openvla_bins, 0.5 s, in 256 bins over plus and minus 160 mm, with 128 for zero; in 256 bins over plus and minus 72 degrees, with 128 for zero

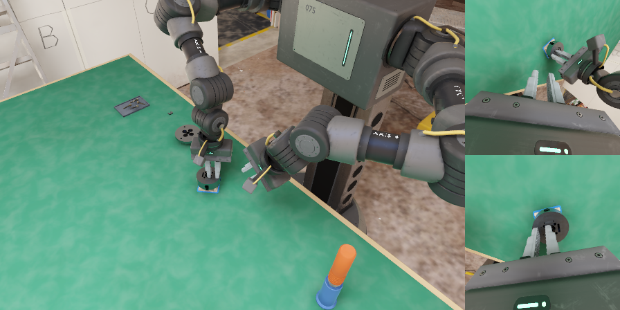R -57 53 1038, 0 71 70, -100 -7 7, 13. L 43 46 874, -35 27 90, -51 -86 6, 19. Base. Camera 827, 0 -71 -71

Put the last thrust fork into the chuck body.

106 88 146 128 119 119 38 128 128 128 128 128 128 43 128 128 128
